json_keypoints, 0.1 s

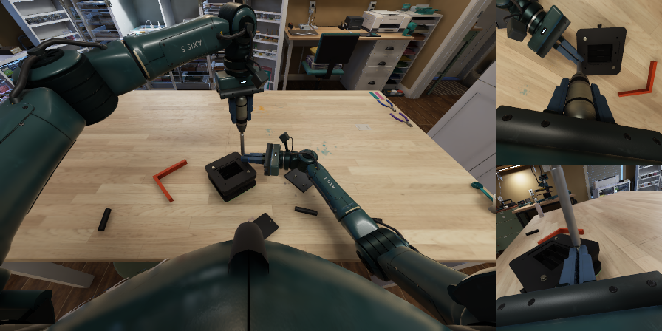R 540 12 840, 18 98 -10, 98 -18 0, 3. L 543 21 1001, 0 -1 -100, -34 94 -1, 33. Base. Head 0 48. Camera 107 0 1280, 67 0 -74, 0 -100 0
{"right": {"points": [518.6, -105.1, 852.1, 528.2, 14.4, 839.7, 551.3, 10.3, 839.7]}, "left": {"points": [543.7, 21.8, 1121.0, 534.4, 45.8, 1000.9, 552.3, -3.7, 1001.2]}, "base": [0.0, 0.0, 0.000], "head": [0.002, 0.839]}

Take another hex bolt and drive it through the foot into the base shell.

{"right": {"points": [518.3, -105.7, 847.6, 527.0, 13.8, 833.0, 552.4, 9.1, 832.9]}, "left": {"points": [544.6, 21.8, 1115.1, 540.8, 30.5, 995.0, 547.6, 11.7, 995.1]}, "base": [0.1, 0.0, 0.000], "head": [0.003, 0.839]}
